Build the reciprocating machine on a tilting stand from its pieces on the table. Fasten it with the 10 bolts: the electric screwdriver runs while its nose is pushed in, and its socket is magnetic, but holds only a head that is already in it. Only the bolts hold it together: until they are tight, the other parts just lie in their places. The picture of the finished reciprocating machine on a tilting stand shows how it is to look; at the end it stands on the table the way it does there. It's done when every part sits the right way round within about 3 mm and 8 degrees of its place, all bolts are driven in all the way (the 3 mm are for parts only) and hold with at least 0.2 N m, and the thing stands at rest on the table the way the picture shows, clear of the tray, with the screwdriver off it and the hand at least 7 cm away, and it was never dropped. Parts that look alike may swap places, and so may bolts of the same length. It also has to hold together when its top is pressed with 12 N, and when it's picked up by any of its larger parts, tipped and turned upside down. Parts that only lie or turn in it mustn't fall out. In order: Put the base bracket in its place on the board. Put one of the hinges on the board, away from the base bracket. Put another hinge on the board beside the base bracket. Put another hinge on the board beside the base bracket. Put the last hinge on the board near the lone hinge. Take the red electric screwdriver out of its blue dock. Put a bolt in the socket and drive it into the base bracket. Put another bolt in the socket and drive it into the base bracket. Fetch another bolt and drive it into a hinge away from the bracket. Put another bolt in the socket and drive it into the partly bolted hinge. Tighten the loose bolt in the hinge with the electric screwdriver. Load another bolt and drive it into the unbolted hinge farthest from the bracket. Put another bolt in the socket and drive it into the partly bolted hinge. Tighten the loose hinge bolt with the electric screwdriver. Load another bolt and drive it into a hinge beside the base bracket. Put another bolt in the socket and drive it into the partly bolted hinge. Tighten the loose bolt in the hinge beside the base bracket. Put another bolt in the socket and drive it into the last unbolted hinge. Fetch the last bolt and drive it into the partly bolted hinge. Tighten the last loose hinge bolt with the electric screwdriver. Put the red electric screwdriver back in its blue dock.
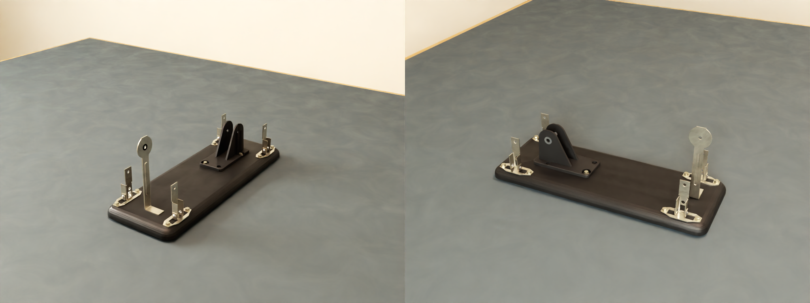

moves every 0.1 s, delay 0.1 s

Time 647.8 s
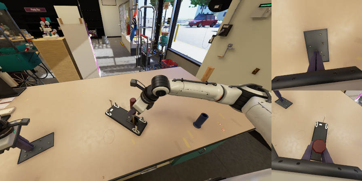C539 R494607333456586524552502585030e598553307 L353642296489599499557505418001e373564225 E486540

hold
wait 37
L500500500
R500502501 L501491500
R500503501 L504479501500500498500
L521480506503502492500
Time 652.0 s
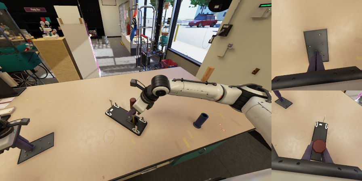C539 R494607333456587524552502585030e598553307 L353641296489599499557505418001e373564224 E486540

R500504501 L540490512506503486500
R500505501 L550497514508504484500
R500506500 L554500513508504483500
L554501514508504482500
R500505501 L553501515508504482500
